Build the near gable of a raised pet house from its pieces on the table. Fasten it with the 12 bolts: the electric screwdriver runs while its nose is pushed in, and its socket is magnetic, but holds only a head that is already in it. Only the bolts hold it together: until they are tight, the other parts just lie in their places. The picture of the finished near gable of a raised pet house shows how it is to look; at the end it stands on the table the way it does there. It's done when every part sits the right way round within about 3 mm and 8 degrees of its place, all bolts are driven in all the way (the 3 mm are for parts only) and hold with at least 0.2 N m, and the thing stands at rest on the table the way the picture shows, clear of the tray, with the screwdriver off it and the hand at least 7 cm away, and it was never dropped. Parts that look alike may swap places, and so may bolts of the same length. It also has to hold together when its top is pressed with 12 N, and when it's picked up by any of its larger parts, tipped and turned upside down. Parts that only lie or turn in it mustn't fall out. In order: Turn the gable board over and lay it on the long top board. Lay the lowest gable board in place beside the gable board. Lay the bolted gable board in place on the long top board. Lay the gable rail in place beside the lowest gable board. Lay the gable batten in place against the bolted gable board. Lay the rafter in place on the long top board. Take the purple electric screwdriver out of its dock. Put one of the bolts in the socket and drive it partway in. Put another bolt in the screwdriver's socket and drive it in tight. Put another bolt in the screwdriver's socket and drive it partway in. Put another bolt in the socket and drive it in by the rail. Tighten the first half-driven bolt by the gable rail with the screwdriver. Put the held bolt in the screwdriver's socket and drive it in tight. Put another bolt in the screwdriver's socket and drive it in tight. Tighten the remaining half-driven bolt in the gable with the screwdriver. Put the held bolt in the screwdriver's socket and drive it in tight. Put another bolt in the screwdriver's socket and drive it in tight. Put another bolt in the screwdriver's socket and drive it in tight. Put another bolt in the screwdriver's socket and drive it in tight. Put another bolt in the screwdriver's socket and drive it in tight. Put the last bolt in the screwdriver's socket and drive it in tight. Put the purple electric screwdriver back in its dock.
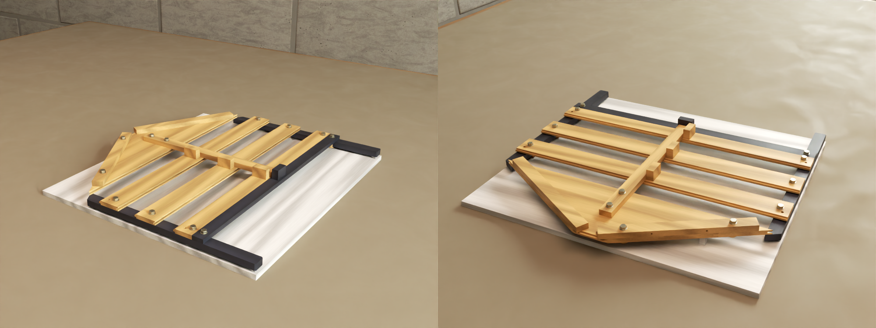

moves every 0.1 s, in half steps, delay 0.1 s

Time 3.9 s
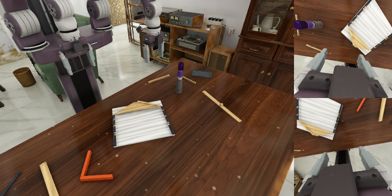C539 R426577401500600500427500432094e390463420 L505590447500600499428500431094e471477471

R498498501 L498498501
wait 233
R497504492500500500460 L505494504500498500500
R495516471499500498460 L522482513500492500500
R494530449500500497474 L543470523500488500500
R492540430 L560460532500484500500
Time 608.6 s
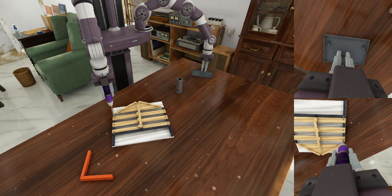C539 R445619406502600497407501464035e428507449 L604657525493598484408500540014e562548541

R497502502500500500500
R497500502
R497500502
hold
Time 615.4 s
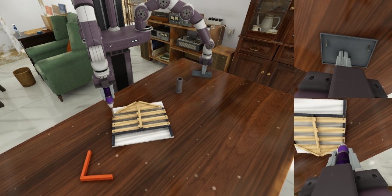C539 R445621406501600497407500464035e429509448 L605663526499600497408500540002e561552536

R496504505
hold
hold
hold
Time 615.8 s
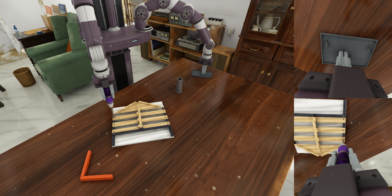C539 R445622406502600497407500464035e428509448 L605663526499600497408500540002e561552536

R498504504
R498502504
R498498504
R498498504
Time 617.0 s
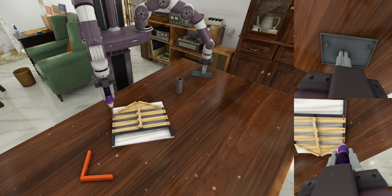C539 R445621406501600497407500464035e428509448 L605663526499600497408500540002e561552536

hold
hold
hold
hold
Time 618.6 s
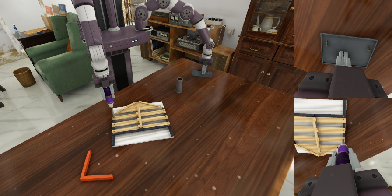C539 R445621406501600497407500464035e428509448 L605663526499600497408500540002e561552536

R497506502 L492444493497490500500
R497508502 L485436476493472500500
R495508504 L478444461490456503500
L475460451486446505500
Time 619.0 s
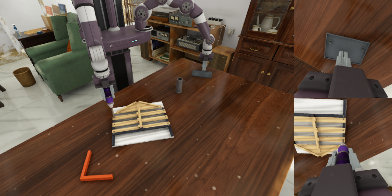C539 R445622406502600497407500464035e428509448 L602651522501600493402502522002e559540535

L474472447483442508500
L472478446483440508500
R498504504 L471480449483440511500
R498504504 L470480450482442513500
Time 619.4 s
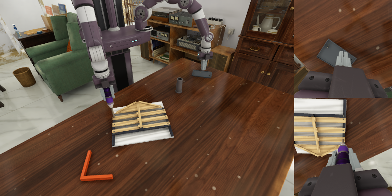C539 R445622406502600497407500464035e428509448 L597646511501598482402497479002e556534533

L465480451484442515500
L462478451485442519500
L461476452484444522500
R497506502 L461476455485446524500
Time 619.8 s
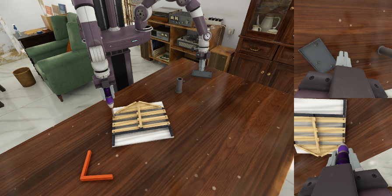C539 R445622406501600497407500464035e429509448 L589642501498596471421481441002e553530530

L462476453487446525500
L462476453486446528500
L460476457487448530500
L459474459489448531500
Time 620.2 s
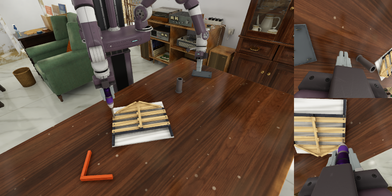C539 R445622406502600497407500464035e428510447 L581638491493592461455462419002e550526528

L458476461489448536500
L458478461491450537500
L458480461493452538500
L458478464495454539500
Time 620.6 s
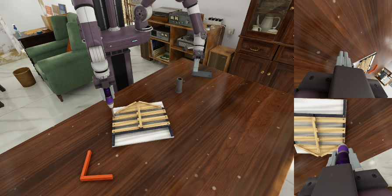C539 R445622406502600497407500464035e428510447 L573634483486587452499452412002e548524525

L455478467496454541500
L454476469498456544500
R498506504 L454476469499458546500
L454476472501460547500
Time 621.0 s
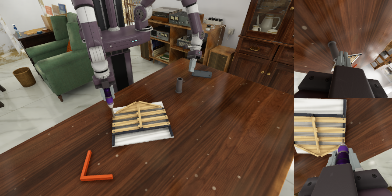C539 R445622406502600497407500464035e429510447 L563629476477580445542458420002e547522523

L451478475504460548500
R497504502 L452478476506464548500
L454480479508468544500
L468486484505476534500
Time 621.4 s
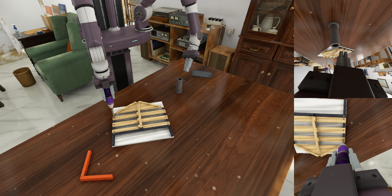C539 R445623406502600497407500464035e428510447 L554625471466573441573481435002e547520520

L480490490503486520500
L489494496501492512500
R497502502 L493496498502496506500
R497496502
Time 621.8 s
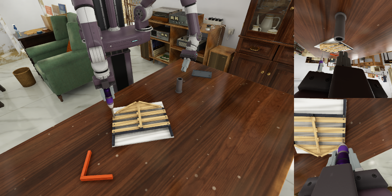C539 R445622406502600497407501464035e428510447 L551624470463571440580491441002e547520519

R498492501 L497498500500500500500
hold
hold
hold
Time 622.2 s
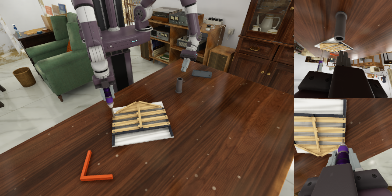C539 R445622406502600497407501464035e428509448 L551624469463571440580492441002e547520519

hold
hold
hold
hold
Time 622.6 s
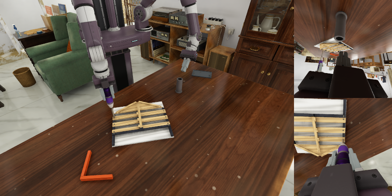C539 R445622406502600497407501464035e428509448 L551624469463571440580492441002e547520519

hold
hold
hold
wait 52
R494496502502500496500 L484500492500504500500
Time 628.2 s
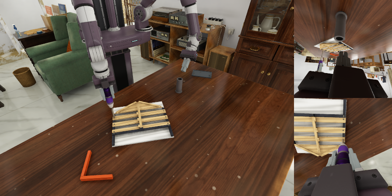C539 R445622406502600498407501464035e428509448 L551624469463571440580492440002e547520519

R486496501504500492500 L462504476500512500500
R476496495508500487500 L437508463500520500500
R467496490511500482500 L421512455498526501500
R462498486510500480500 L411512452498530501500
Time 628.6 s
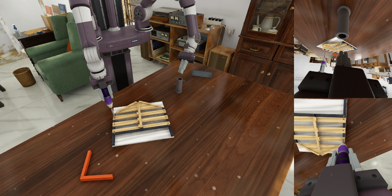C539 R442622405511599501407511464034e422510445 L541625463456571444573492432002e542522511

R458500484509500478500 L409512456500530500500
R456506485509500476500 L423510468500524500500
R456506485509500473500 L444506480498516501500
R463504488509502478500 L466502491498510501500
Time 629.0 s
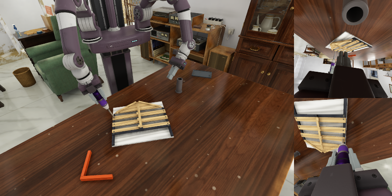C539 R434623402532594509412533466035e410516440 L524628455446571454559492419002e535525502

R471500492505500486500 L483500498
R483494498501500492500 L494500502
R492486499 L497498502500502500500
R497468502
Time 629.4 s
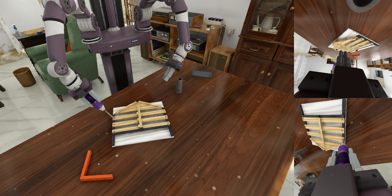C539 R428624400541591512415542468035e405518438 L520629454445571456556492418002e534525501

R501448502
R520438507500498497500
R548436516499496496500
R574444524498496494500
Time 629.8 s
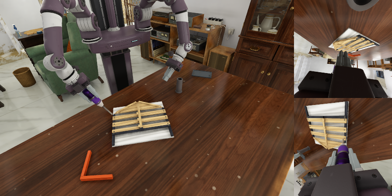C539 R431614400542590512416543467035e407510443 L520629454444571456555492417002e534525501

R591460531498494491500
R596470537499492488500
R594474541500492487500
R588472546500492487500
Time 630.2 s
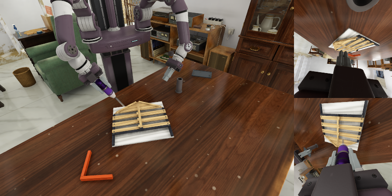C539 R450606407546588512420547462035e417505448 L520629454444571456555492417002e534525501

R583472550502492489500
R584474554503492488500
R582476558503492488500
R579476561503490488500
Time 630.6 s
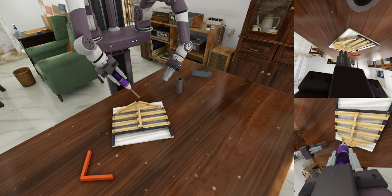C539 R469601417552584516427554458035e424501454 L520629454444571456555492417002e534525501

R575474566505490486500
R570472570508490487500
R564470574509488488500
R551474564507490490500
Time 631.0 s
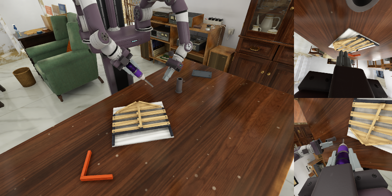C539 R485596430558579523434561455035e431499460 L520629454444571456555492417002e534525501

R535482546504494492500
R519488528504496495500
R508492517
R503492508502498499500
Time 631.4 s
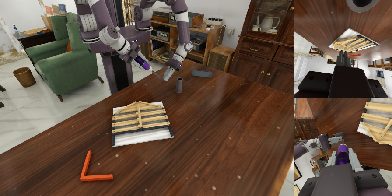C539 R492593439560575528439565454035e433498463 L520629454444571456555492417002e534525501

R501494504
hold
hold
hold
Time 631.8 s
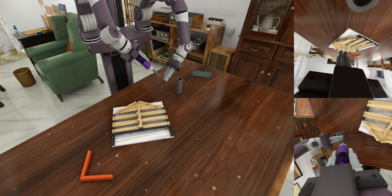C539 R493593440560575528439565454035e433498463 L520629454444571456555492417002e534525501

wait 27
R502502503
R510512507
R514518509
R513518508
R509510506500500497500
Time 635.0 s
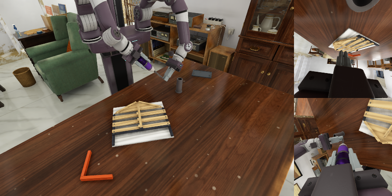C539 R495596441559575528439565454035e436500462 L520629454444571456555492417002e534525501

R504504505
R500500503
R500502503
R501502504 L498496501
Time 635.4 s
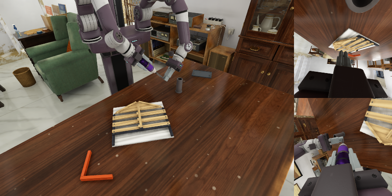C539 R497597441560575529440566454035e436501461 L520629454445571456555492417002e534525501

R500500507 L498496501498500501500
hold
R502498506
R504498505
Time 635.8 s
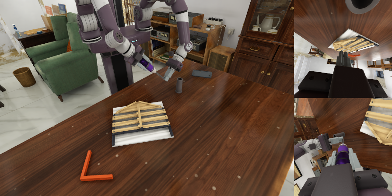C539 R497598441560575528440566454035e436501462 L521629454445571456555492417002e534525501

R502496506
R502498509
R504502509
R506504508 L496496501
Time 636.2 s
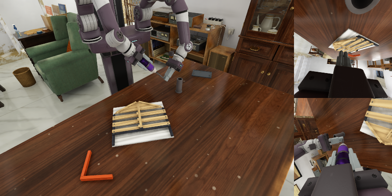C539 R497598442560575527439565454035e437501463 L521629454445571456555492417002e534525501

R505504506
hold
R502502506
R499498506
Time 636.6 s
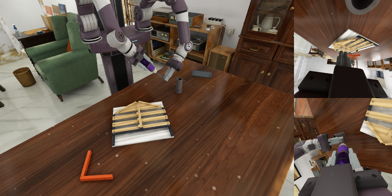C539 R498598442559575528439565454035e437501462 L521629454445571456555492417002e534525501

R496494501
R496494498
R498496501
hold
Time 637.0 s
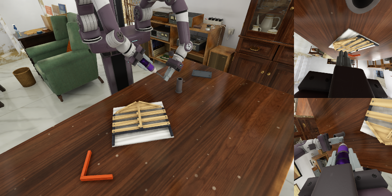C539 R497598442560575528440565454035e437501462 L520629454445571456555492417002e534525501

hold
hold
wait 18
L497498500500500500515
L497498500500500500512
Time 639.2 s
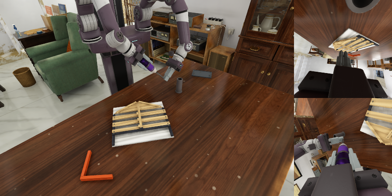C539 R497598442560575528440565454035e437501462 L520629454445571456555492417004e534525501

hold
hold
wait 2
R494492499 L501500504499500498500
R482478493500500500500 L511506512502500493500
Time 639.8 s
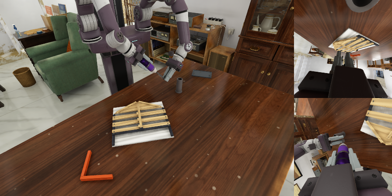C539 R497598442560575528440566454035e437501462 L520629454444571456555492417014e534525501

R470468487498500501500 L523510520505502486500
R461476479494504505500 L526510528498508481500
R457496473490506510500 L526512538490514477500
R451516465486510518500 L533516553483524471500
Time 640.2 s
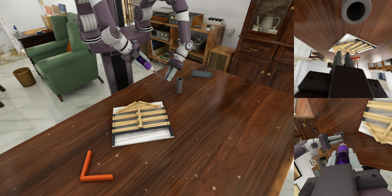C539 R491594438558577525437563454035e432497463 L525631458451576458551486415014e536524504

R445528461483510523500 L539518568478534461500
R438532462482510526500 L540522575477540457500
R432530464483510528500 L536522578479544456500
R429530466485510529500 L538520574482546456500
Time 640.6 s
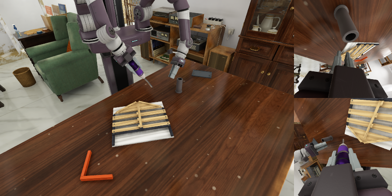C539 R479600430545588512424545452035e430496463 L534636473461581456521461410014e539524514

R429530469485508529500 L539516568485546456500
R430530470487506530500 L542514561487548457500
R428530472490506533500 L544512557490550457500
R432530474493504533500 L548510554493550460500
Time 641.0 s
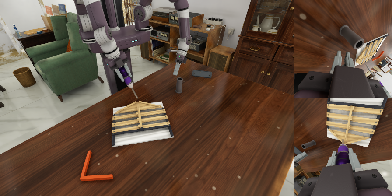C539 R464607424525597502414523454034e430497461 L543639487473586458475451416014e540524524

R436524478493502530500 L550510552495550461500
R452518486496502521500 L550512550497552462500
R468508491497502512500 L552514548499554463500
R481504495499500508500 L555514549502554466500
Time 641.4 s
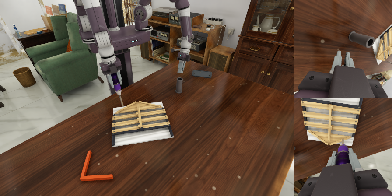C539 R453613420506600498411505455034e431499458 L554642497482591462434460436014e541525530

R489502498499500506500 L558512549503556468500
R493500500 L562510548504556472500
R496498501 L569508548505556474500
R496498501 L576510550506558475500
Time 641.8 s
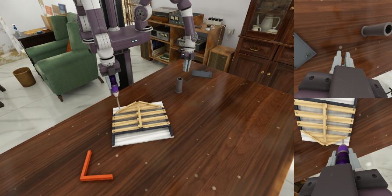C539 R451613419503600498411501455035e431499457 L567645508488595470407479470014e545528535

L581510554507558477500
L588510556507558480500
L589512558508558481500
L583518560508556484500
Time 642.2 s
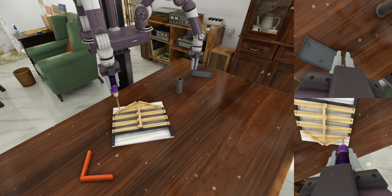C539 R451614419503600498411501455035e431499457 L585647518492597478401494512014e552535540

R498496501 L570524555506548488500
L542530536504530492500
L518532517504512495500
L505522506503504498500
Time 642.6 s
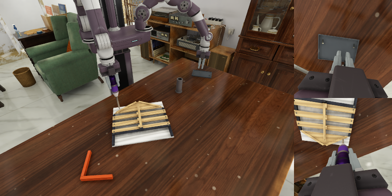C539 R451613419503600498411501455035e431499457 L598653528492598483409500540014e557545543

L501512502
hold
L498500501
L498500501
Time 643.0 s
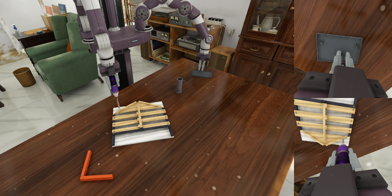C539 R451614419503600498411501455035e431499457 L599656528493598484409500541014e558547542

hold
hold
hold
hold
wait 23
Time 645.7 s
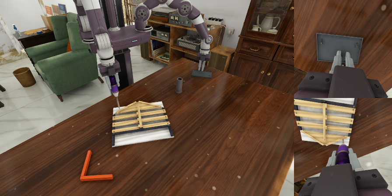C539 R451614419503600498411501455035e431499457 L599657528493599484409500541014e558547542

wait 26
R496500501
R494504499
R496506501
R498504501
R498500501
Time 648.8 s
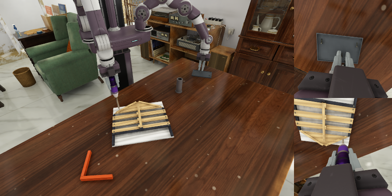C539 R450615419503600498411501455035e431500456 L599657528493599484409500541014e558547542

R497498500
R497500500
hold
R498498501
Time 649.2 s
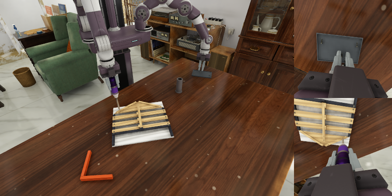C539 R450616419503600498411501455035e431501456 L599657528493599484409500541014e558547542

R498498501
R497500502
hold
hold
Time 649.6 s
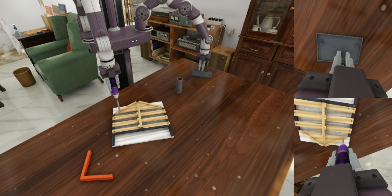C539 R450616419503600498411501455035e431501456 L599657528493599484409500541014e558547542

R498498501
hold
R497498500
R497498500500500500500
R497500500
